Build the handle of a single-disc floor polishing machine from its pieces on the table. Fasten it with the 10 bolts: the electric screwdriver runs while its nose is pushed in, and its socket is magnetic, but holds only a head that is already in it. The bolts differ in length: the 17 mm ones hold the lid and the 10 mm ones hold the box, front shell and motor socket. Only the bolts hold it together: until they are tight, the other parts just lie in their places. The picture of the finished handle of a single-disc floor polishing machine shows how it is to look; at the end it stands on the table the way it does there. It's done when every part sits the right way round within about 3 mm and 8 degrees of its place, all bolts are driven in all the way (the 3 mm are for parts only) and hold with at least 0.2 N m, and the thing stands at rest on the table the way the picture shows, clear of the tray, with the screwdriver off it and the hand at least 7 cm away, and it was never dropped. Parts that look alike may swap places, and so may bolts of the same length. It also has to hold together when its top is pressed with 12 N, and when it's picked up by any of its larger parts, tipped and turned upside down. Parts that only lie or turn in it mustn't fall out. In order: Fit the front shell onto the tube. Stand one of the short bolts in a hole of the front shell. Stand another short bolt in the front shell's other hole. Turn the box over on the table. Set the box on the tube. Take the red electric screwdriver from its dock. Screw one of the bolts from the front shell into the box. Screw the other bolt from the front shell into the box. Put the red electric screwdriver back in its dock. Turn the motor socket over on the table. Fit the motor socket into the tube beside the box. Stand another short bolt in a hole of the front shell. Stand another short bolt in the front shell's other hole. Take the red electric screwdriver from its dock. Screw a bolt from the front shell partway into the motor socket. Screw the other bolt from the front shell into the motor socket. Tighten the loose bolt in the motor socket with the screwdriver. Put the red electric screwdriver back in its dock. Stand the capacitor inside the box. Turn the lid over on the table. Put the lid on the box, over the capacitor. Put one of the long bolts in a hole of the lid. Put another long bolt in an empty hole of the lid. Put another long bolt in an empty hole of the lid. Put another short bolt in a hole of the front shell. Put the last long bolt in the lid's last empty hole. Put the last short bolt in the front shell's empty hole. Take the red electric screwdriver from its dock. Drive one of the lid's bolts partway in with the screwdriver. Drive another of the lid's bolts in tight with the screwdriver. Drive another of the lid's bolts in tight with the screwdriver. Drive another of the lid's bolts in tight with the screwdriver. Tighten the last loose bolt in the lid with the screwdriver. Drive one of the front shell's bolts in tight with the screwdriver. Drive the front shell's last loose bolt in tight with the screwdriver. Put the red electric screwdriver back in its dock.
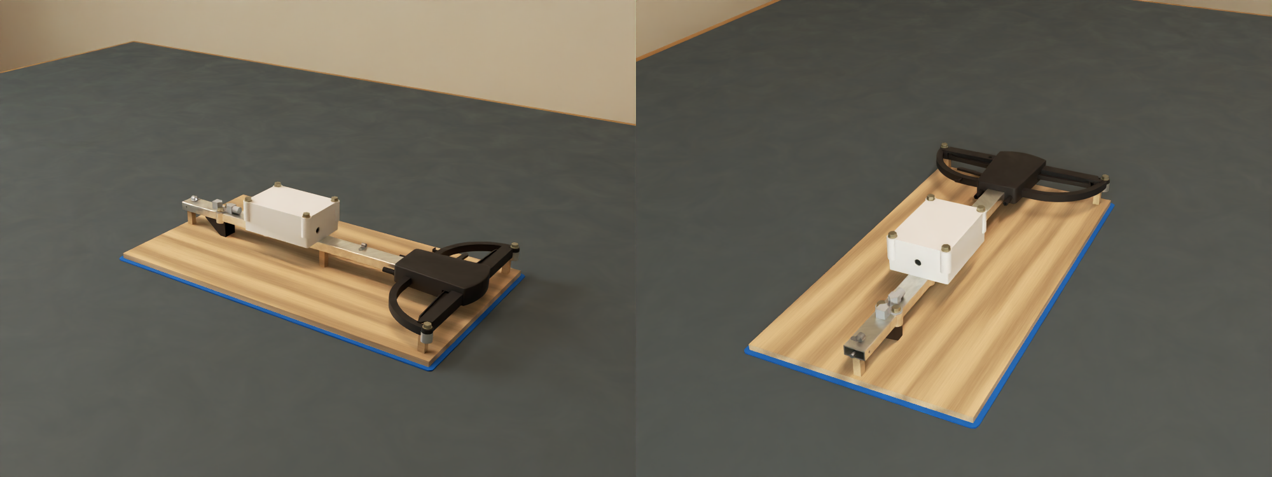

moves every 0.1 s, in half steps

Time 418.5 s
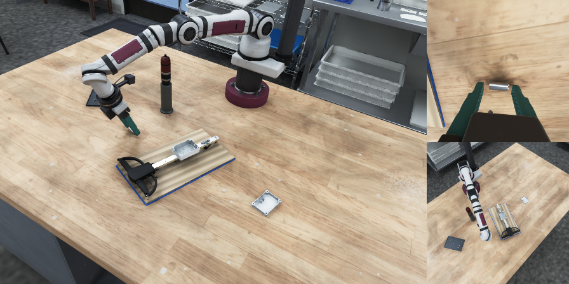C541 R448672455529592526431502572044

hold
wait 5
R501500502500500500492
hold
R500500500
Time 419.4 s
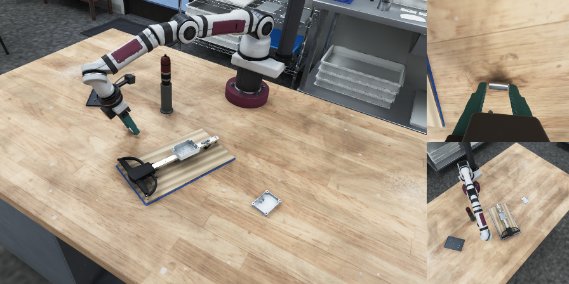C541 R448672455529592526431502572036

R500500500500500500492
hold
R500500500500500500492
hold
